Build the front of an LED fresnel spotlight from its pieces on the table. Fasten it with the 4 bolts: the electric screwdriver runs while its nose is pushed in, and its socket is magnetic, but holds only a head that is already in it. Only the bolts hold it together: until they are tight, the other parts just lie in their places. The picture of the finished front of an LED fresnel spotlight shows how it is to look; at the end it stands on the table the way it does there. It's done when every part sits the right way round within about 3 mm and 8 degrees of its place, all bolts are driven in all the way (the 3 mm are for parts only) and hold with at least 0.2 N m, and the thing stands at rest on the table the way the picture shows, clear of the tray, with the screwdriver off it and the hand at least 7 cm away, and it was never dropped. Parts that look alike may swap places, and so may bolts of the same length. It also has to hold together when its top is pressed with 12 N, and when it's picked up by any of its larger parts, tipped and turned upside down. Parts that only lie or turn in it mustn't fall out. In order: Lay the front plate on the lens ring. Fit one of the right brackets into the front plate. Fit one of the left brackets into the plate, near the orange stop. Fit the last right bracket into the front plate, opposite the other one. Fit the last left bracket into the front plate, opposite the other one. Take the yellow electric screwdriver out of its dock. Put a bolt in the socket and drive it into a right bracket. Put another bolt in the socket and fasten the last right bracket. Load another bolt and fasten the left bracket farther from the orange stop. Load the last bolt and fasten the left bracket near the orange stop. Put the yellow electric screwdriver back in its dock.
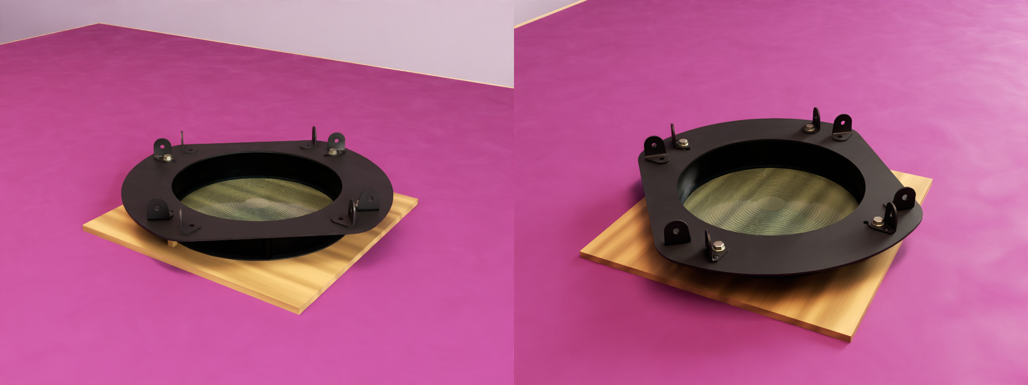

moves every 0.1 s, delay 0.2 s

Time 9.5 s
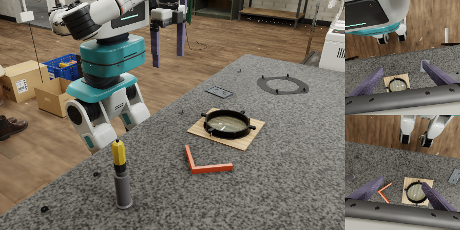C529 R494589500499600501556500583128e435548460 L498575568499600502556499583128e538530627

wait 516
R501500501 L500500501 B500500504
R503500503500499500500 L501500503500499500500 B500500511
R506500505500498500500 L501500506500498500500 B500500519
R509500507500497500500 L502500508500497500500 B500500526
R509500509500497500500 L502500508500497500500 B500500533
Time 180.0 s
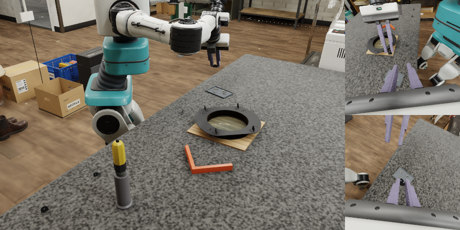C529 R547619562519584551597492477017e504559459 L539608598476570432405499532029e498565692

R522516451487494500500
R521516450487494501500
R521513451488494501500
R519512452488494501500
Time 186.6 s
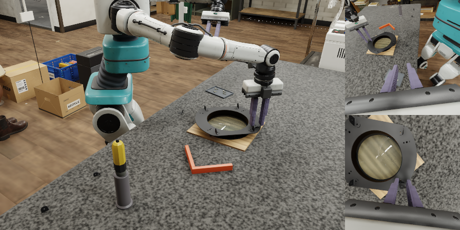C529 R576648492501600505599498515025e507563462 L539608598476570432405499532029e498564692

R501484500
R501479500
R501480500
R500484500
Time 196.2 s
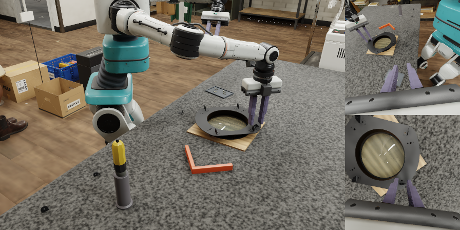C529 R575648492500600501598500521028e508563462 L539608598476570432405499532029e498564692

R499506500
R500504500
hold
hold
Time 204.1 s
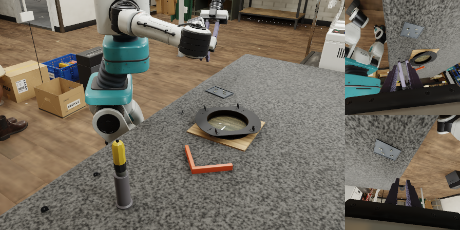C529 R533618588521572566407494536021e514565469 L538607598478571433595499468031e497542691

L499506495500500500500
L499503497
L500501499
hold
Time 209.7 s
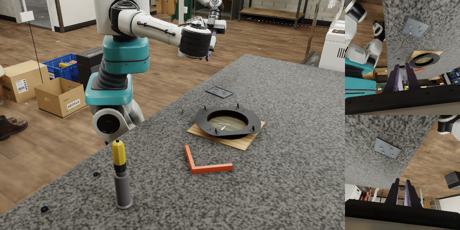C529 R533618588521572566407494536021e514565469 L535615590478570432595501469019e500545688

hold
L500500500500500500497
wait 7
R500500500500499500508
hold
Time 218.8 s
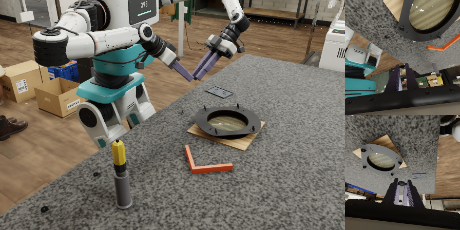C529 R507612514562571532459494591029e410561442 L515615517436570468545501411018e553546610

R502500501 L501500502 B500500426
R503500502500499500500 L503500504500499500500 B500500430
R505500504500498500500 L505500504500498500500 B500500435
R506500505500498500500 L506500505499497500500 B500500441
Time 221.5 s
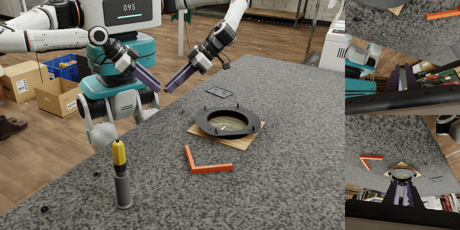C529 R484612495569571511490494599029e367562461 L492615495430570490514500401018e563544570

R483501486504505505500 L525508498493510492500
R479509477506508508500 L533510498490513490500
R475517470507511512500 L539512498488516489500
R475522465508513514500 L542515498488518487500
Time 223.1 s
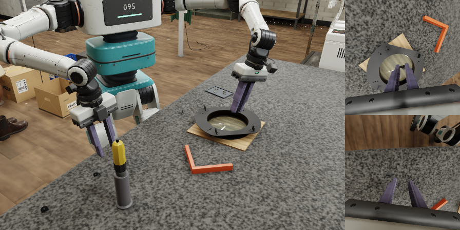C529 R444645439509600503575491566038e368562460 L559637492479598497412480456018e562551565

R492509485499507506500 L534510498498517490500
R495504493 L524506498499513493500
R498501498499501501500 L515502499499509495500
L508501500499505497500
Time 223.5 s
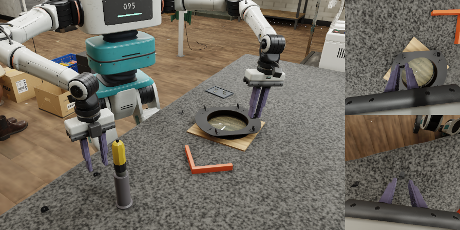C529 R440649432500600502582499557038e373563459 L574641491491600499402491481018e560553561

hold
hold
hold
hold
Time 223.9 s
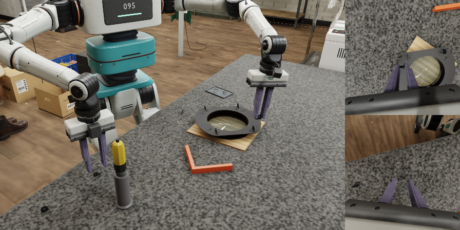C529 R440649432500600501582499557038e373563459 L576641491494600498401494486018e560553561

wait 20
L500502500501500500500
L499505500502500500500
L498509499503500500500
L498512499504500500500
L499512499503500500500
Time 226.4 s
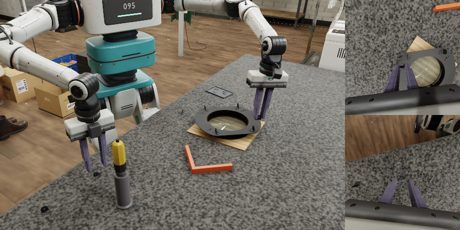C529 R440649432500600501582499557038e373563459 L576643491494600500401494485018e559555559

L499511500502500500500
L500509500
L500506500
L500504500
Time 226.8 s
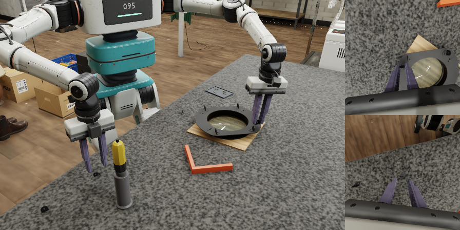C529 R440649432500600501582499557038e373563459 L575648491494600504401494485018e556558555

L500503501
L500503500
hold
hold
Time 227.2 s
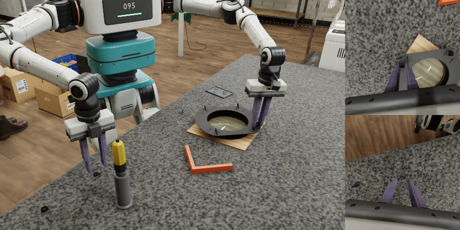C529 R440649432500600501582499557038e373563459 L575649491494600504401494485018e556559555

hold
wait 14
L500500500500500500508
hold
hold
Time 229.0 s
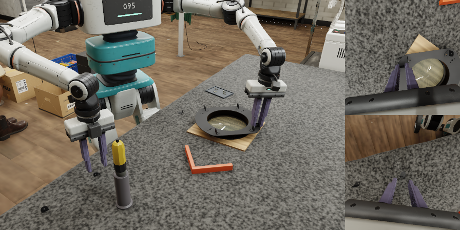C529 R440649432500600501582499557038e373563459 L575650491494600504401494485018e556559555

hold
L500499500
L499498500
L499494500
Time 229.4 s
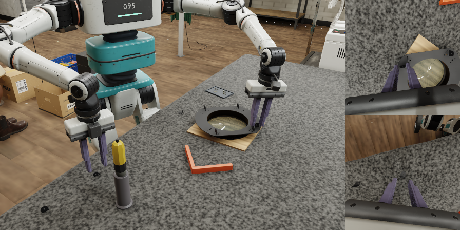C529 R440649432500600501582499557038e373563459 L575650491494600504401494485026e556559555

L500489500
L500484500
L499481500
L499481500
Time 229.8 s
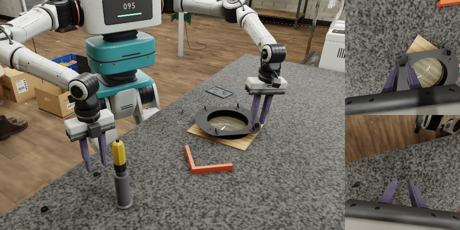C529 R440649432500600501582499557038e373563459 L575645491494600504401494485026e557557556

L500486501
L500492501
L500497500
hold
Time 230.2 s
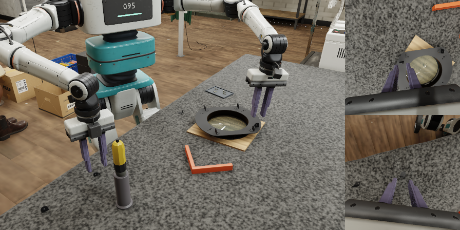C529 R440649432500600501582499557038e373563459 L575639491494600504401494485026e558553557

L500500500
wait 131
R500500500500500500497
R500501500500500500496
R500503501500500500508
R499508501
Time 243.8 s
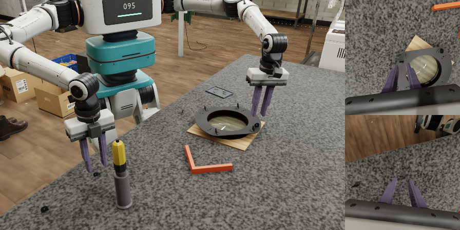C529 R440649432500600501582499557038e373563459 L575639491494600504401494485026e558553557

R499511501500500500497
R499514500
R500515500
R500513500
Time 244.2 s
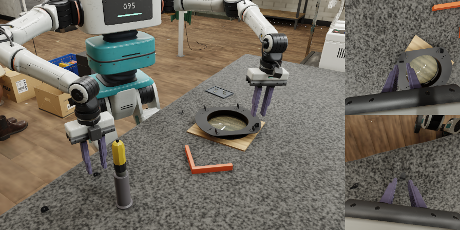C529 R440653432500600501582499557036e373564459 L575639491494600504401494485026e558553557

R500509500500499500497
R500507500
R501505500
hold
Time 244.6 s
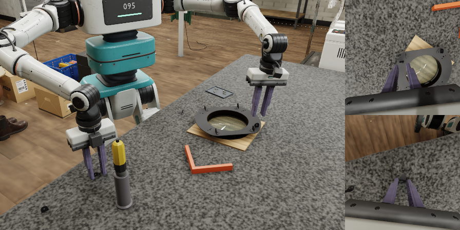C529 R439658432500600502582499557028e374566459 L575639491494600504401494485026e558553557

hold
R499500500500500500497
R499500500500500500496
R500500500500500500497
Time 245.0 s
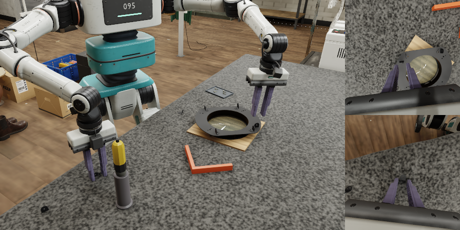C529 R440659432500600501582499557025e375567459 L575639491494600504401494485026e558553557

hold
R500500500500500500497
hold
R500500500
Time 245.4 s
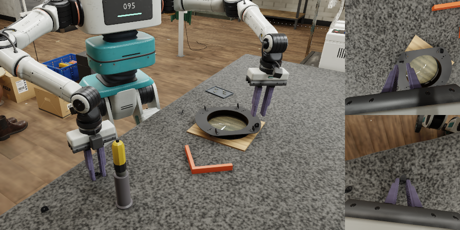C529 R440659432500600501582499557021e374567459 L575639491494600504401494485026e558553557

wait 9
L500500500500500500503
R500497500
R501493500
R501487501 L497498500499501500500
R502480502500501500500 L492496501498502501500
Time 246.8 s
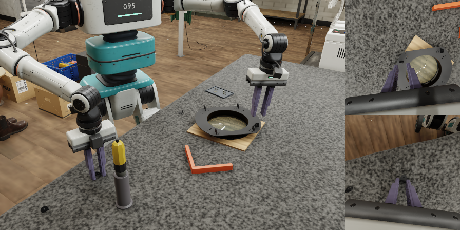C529 R440658432500600501582499557021e374566459 L575639491494600504401494485029e558553557

R505475507502503499500 L483492503496504502500
R510473513505506497500 L474489505494507503500
R517475522509511496500 L464485506492509503500
R524478529513515495500 L456481506490510504500
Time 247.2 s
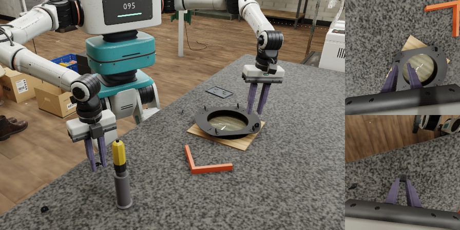C529 R442648435502600505585496553021e373563459 L568636492491600499401491492029e562550564

R529481536515517495500 L452480507489511504500
R531482540517519495500e507499498 L452480508489512504500e508489527
R532482541518520496500 L452479507489512504500
R532482540519520497500 L452478507489512504500
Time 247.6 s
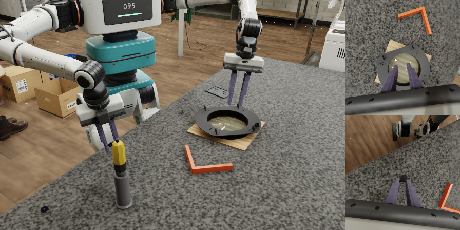C529 R454639449513596523594481527021e375562458 L548627495486598485401487510029e566544577

R532482540519519497500 L452478507489512503500
R533481539520518498500 L453478506488511502500
R534480538521517499500 L452479507488511502500
R535481538521517501500e513505498 L452478508488511502500e501493511
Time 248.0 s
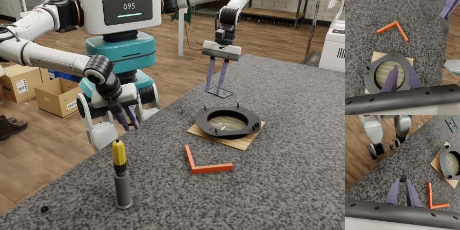C529 R468631466526586544596475493021e379564458 L527618498479593471405488529029e568542586

R534480538521516502500 L452479508488510501500
R531480538522515502500 L454480506488510501500
R527481535521514502500 L459486503490509501500
R525483531519512502500 L468492499492507500500
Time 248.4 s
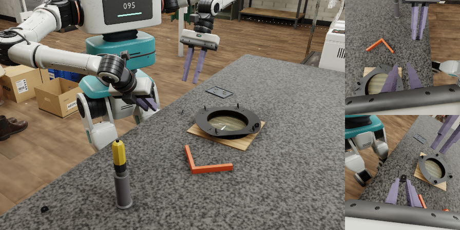C529 R482622482537570561592485463021e385567457 L507609501473587458411494545029e568539589

R520488524514508502500 L477499496495504500500
R515493516510505501500 L486506494497502500500
R508496508506503500500 L493509494
L496507496500501501500
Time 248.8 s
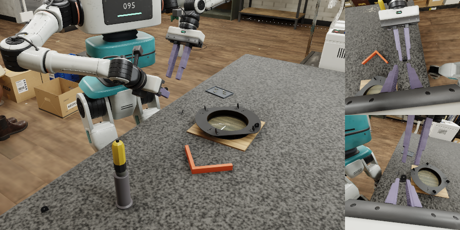C529 R491617493543557570586498449021e388571458 L496608499470583452414499551029e567538585

L499504498
L500502499
Le499496500
Re501496499
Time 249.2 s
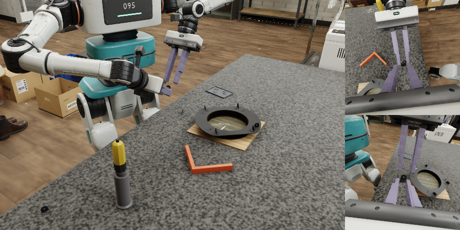C529 R492617494544555571585499448021e388571458 L495610498469583453415498552029e567540583

hold
hold
hold
hold
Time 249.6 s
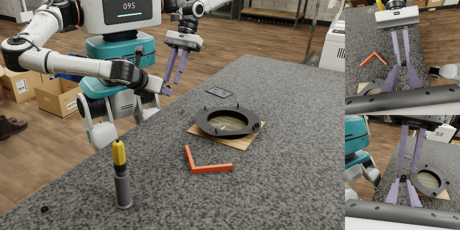C529 R492617494544555571585499448021e388570458 L495610498469583453415498552029e567538583

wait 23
L500500500500500500497
L499501500
L498502499499499499500
L496505497499499498500
L495506495
L495507494499499499500
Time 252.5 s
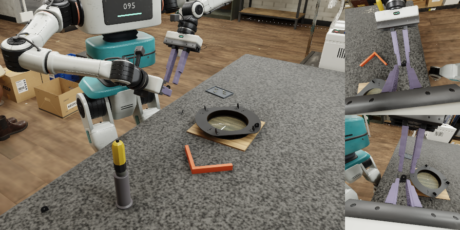C529 R492617494544555571585499448021e388570458 L494611498471582452414500551026e566538581

L495506496499499499500
L496505498500500499500
L498504498
hold
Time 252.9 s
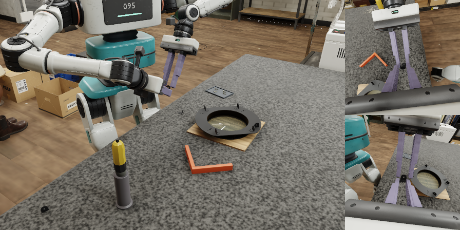C529 R492617494544555571585499448021e388570458 L492613496473583451414501551026e565539577

hold
L500500500500500500497
hold
hold
hold
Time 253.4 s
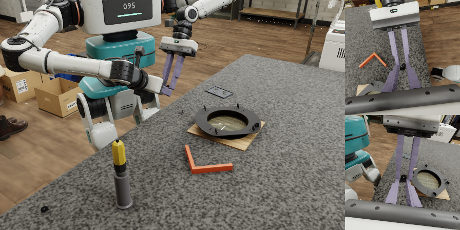C529 R492617494544555571585499448021e388570458 L492614495473583451414502551026e565539576

L500499500500500500497
hold
L500500500500500500497
hold
